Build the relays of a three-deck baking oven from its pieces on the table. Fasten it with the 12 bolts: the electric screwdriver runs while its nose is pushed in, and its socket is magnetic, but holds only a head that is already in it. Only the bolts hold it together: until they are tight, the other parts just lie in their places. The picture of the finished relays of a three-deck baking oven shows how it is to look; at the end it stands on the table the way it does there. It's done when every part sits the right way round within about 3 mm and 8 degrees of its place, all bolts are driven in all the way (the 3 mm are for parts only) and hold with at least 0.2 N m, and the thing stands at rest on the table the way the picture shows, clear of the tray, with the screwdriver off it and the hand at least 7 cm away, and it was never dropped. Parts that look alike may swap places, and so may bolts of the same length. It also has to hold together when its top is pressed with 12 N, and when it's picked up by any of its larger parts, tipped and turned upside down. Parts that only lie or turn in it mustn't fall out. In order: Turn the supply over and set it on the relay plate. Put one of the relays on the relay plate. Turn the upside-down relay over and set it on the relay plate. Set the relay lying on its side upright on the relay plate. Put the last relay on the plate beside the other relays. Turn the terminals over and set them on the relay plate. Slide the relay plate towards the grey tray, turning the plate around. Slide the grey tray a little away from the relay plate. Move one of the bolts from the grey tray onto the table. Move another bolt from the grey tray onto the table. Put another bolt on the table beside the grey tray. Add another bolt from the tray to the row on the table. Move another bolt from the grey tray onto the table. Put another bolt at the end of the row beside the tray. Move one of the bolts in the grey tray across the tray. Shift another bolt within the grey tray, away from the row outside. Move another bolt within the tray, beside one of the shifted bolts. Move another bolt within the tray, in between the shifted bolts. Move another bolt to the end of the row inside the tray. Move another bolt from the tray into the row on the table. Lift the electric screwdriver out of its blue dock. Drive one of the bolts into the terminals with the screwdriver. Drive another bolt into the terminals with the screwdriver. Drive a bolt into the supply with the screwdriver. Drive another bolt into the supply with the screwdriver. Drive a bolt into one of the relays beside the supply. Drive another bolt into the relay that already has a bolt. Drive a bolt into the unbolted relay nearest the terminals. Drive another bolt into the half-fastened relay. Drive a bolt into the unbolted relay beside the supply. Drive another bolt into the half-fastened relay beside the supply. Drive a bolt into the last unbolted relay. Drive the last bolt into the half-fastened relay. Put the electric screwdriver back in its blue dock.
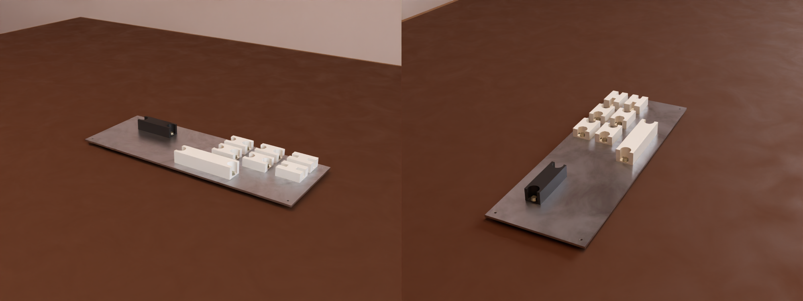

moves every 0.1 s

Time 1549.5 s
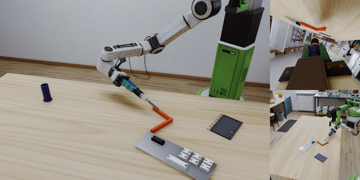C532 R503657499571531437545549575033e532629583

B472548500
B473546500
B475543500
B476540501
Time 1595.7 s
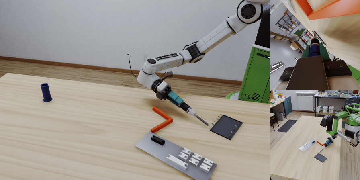C532 R556665482572530437513583555033e585635565

hold
hold
hold
hold
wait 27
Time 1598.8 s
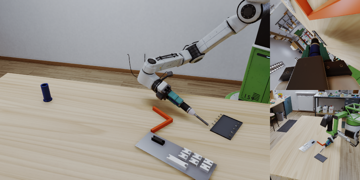C532 R556665482572530437513583555033e585635565

hold
hold
hold
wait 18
R499497500
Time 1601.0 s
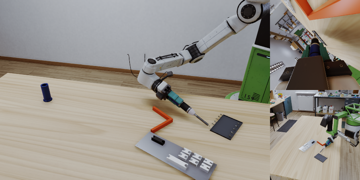C532 R556665482572530437513583555033e585635565

R499494499501500500500
R496487497505501501500
R493480493509503502500
R488472487514505503500e481480507
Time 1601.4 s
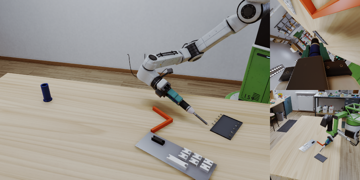C532 R554660480570536438512579560033e582632567

R485468482518506503500
R484466478520507504500
R484467476522508505500
R484470474522510506500
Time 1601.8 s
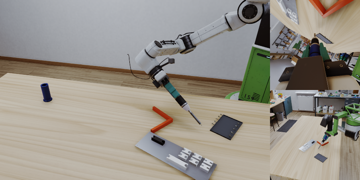C532 R547647472561558446515558580033e569619566

R483474473521511507500
R484477471520512507500
R485478470520512507500e469459473
R487481468520513508500
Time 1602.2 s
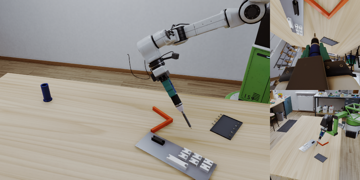C532 R540637459546579459524533591033e556603557

R487483468519514509500
R488486468518515510500
R488487469517515510500
R489490468516515511500
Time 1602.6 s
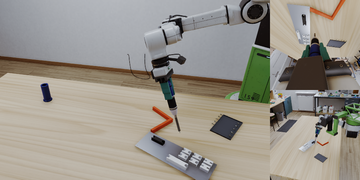C532 R535632446527593476540512591033e547588541

R489493468516515512500
R491496470514515512500e496474453
R492499473512514511500
R493503479509510509500
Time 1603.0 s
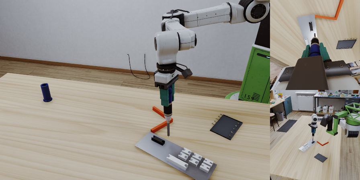C532 R531630433507600493558502581033e545578521

R495508485506507506500
R497509493503504503500
R499508499501502501500
R500506501
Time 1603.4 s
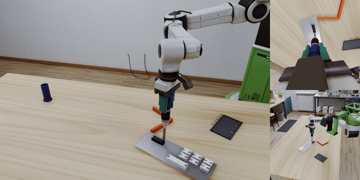C532 R529634429501600499564500577033e546578514

R500503500
hold
hold
hold
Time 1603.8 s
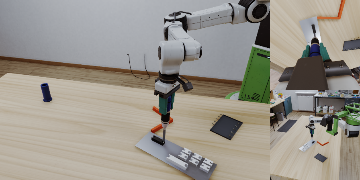C532 R529635429501600499564500577033e546579514

R500499500501500501500
hold
R501499500500500500500
hold
